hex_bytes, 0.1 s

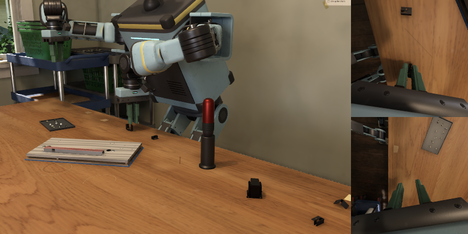R -499 174 1595, 1 100 0, -42 0 -91, 30. L -156 367 1318, -1 100 -1, -89 -2 -47, 11. Base. Camera 409, 0 26 97, 100 0 0

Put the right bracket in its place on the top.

800800800800800800B9380B80485A800800800E6A800800800
